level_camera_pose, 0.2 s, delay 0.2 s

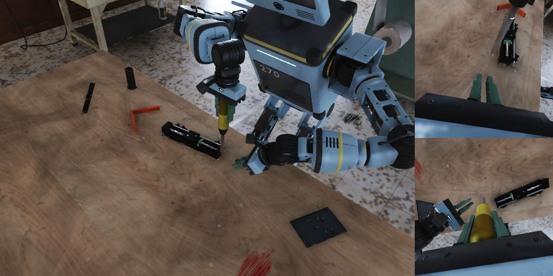R 57 610 755, 0 100 0, -74 0 67, 35. L 109 787 712, -62 70 36, 50 0 87, 11. Base. Camera 879, 0 68 73, 100 -1 0
R514652439500600500426500567035 L527697428438570536550500587011 B500500500

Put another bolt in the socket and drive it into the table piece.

R502654455500600500439500579025 L547701415464590524554500584011
